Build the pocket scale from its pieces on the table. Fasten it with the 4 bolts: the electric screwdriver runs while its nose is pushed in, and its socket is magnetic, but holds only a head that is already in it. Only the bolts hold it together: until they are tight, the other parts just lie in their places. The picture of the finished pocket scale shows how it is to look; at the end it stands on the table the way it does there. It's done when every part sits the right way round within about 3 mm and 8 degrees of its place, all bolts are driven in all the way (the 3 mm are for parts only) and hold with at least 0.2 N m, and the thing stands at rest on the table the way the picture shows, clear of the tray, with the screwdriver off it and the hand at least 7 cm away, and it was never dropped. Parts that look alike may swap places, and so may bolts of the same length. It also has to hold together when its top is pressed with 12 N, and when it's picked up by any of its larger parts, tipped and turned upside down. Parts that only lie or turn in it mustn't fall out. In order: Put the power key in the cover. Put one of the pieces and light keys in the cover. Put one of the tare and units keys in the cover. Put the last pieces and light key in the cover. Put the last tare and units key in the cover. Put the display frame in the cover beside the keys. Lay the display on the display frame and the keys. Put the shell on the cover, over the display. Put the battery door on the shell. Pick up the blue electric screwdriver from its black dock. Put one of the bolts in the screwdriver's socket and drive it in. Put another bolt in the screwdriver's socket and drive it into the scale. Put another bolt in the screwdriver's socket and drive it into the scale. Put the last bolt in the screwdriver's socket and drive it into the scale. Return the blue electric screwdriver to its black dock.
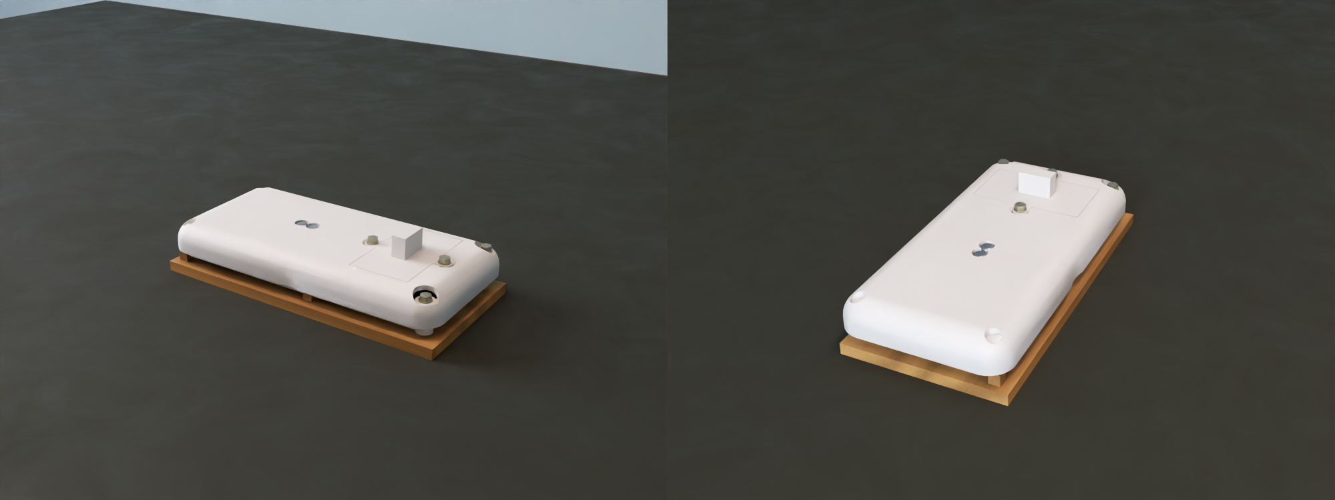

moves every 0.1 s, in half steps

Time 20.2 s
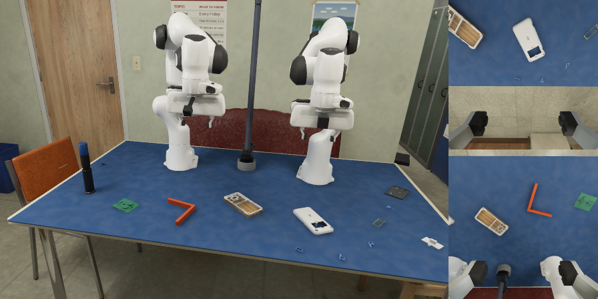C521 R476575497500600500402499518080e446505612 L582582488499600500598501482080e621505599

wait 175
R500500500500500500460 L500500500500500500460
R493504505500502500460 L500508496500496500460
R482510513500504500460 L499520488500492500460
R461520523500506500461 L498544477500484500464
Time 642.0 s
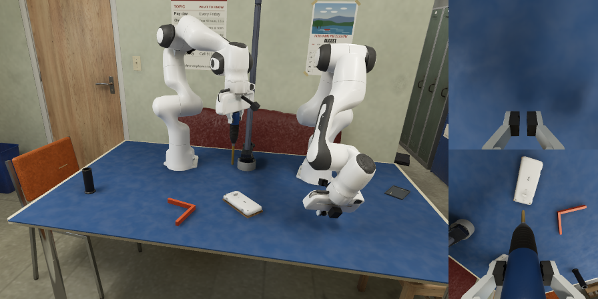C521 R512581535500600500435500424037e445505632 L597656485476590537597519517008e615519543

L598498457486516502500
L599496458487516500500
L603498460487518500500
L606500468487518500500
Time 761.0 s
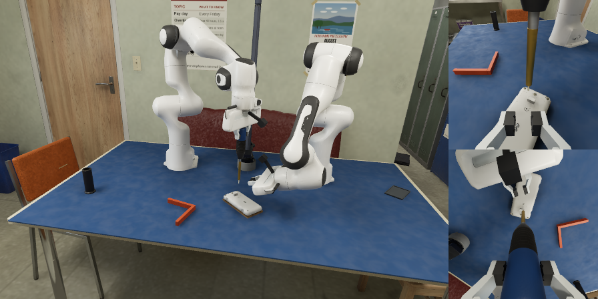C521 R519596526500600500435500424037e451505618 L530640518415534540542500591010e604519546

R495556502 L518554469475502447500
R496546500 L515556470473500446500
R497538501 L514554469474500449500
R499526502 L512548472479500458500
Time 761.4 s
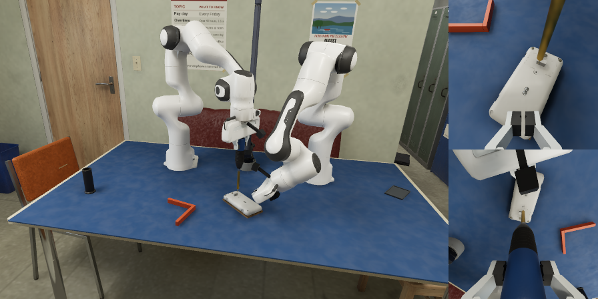C521 R518606526500600500435500424037e453505614 L533651511433567532543500590004e599518549

R500516500 L510546480483500467500
R501506498 L505536489490500479500
L501524498496500491500
L499514502
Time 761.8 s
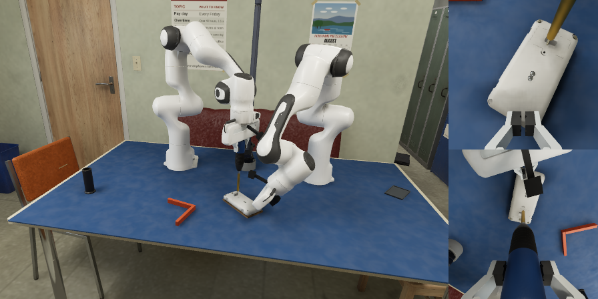C521 R518608526501600499435500424037e453506613 L534658509442576528543500590004e596520547

hold
hold
hold
hold
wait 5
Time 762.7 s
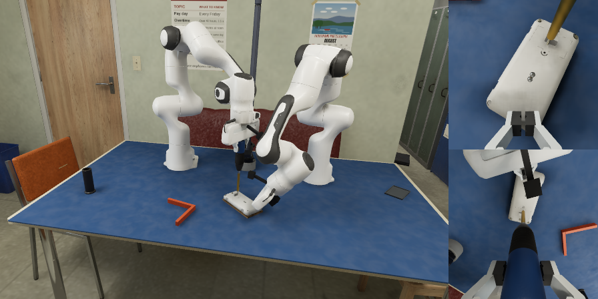C521 R518608526501600499435500424037e453506613 L534658509442577528543500590004e595521547

hold
hold
hold
hold
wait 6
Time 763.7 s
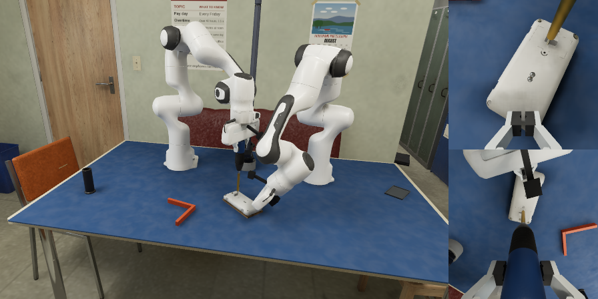C521 R518608526501600499435500424037e453506613 L534658509442576528543500590004e595521547

hold
hold
hold
hold
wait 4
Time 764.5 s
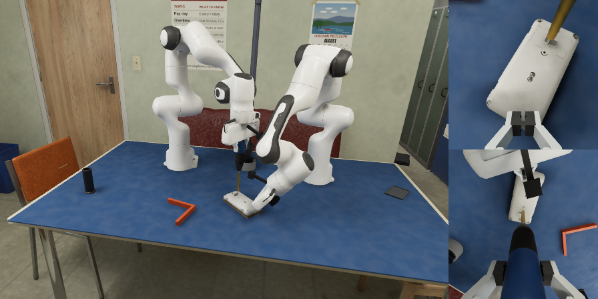C521 R518608526501600499435500424037e453506613 L534658509442576528543500590004e595521547

hold
hold
hold
hold
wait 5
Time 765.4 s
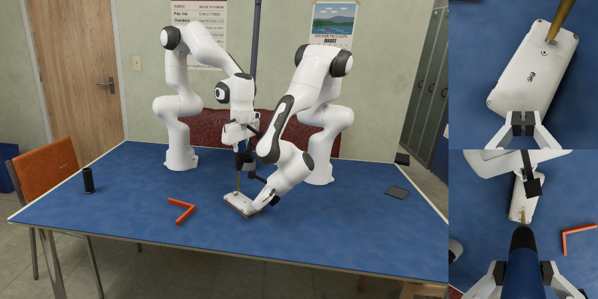C521 R518608526501600499435500424037e453506613 L534658509442576528543500590004e595521547

hold
hold
hold
hold
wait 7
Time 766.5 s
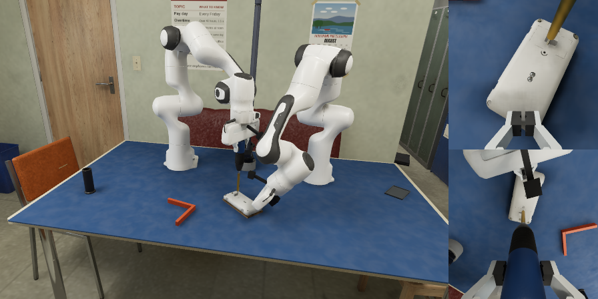C521 R518608526501600499435500424037e453506613 L534658509442576528543500590004e595521547

hold
R502500501 L500502500
R505504498 L500508500
R505510498 L497514501
R504512497 L497512501
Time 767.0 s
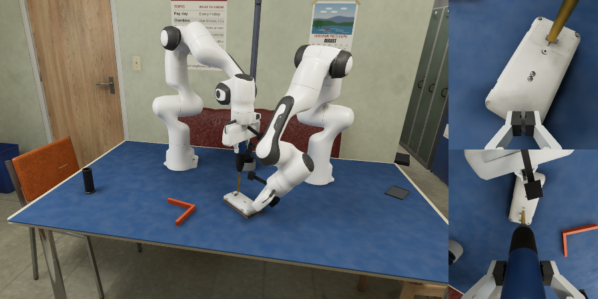C521 R519609525500600500435500424037e453506612 L534660509442577528543500590004e595522546

R503510499 L500508500
L501506498
L500506500
L498504499
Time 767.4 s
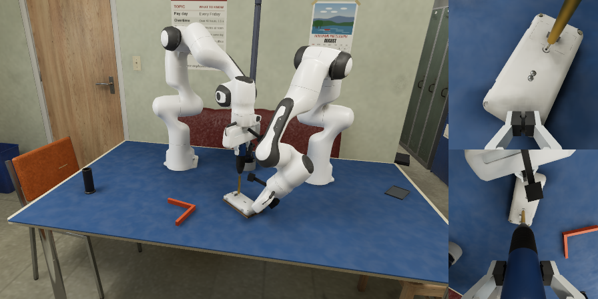C521 R519611525501600499435500424037e454506611 L534661509442576528543500590004e594522545

L498506499
hold
hold
hold
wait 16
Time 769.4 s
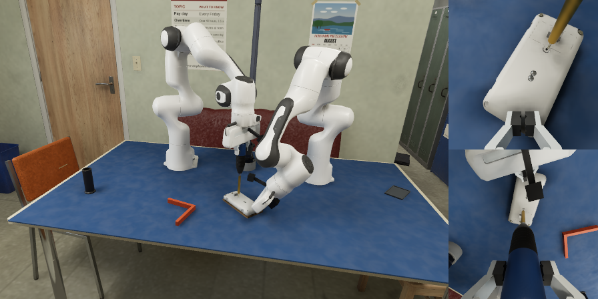C521 R519611525501600499435500424037e454506611 L534661509442576528543500590004e594522545

hold
hold
hold
hold
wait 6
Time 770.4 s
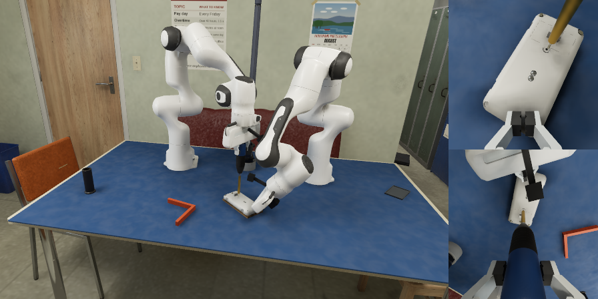C521 R519611525501600499435500424037e454506611 L534661509442576528543500590004e594522545

hold
hold
hold
hold
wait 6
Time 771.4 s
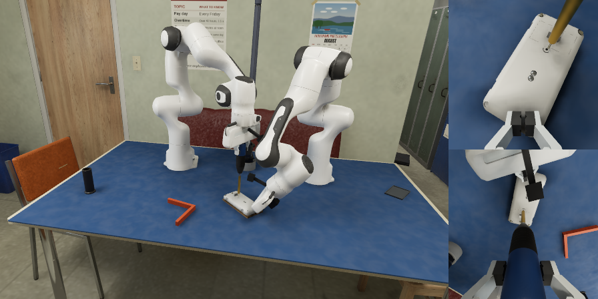C521 R519611525501600499435500424037e454506611 L534661509442576528543500590004e594522545

hold
hold
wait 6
R500500500
R500502500
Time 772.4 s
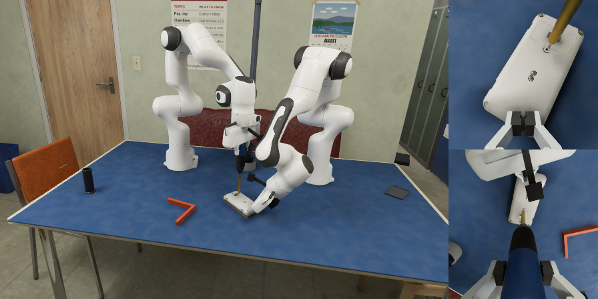C521 R519611525501600499435500424037e454506611 L534661509442576528543500590004e594522545

R500504500
R500504500
R498504499
hold
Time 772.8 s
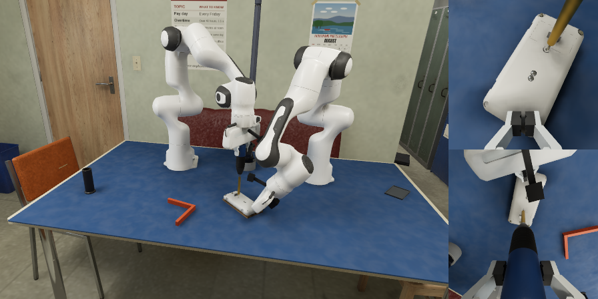C521 R519612525501600500435500424037e454506610 L534661509442576528543500590004e594522545

R499504497
R500504500
R500504500
hold
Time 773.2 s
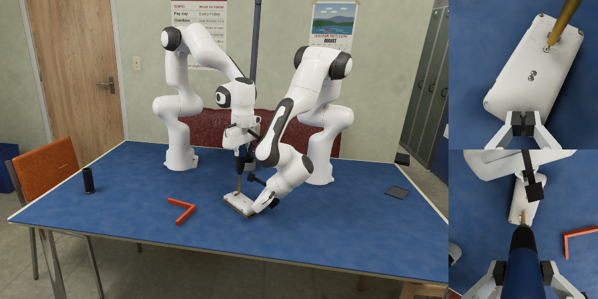C521 R519612525501600500435500424037e454506610 L534661509442576528543500590004e594522545

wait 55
R500502500
hold
R498500499
hold
hold
R498502499
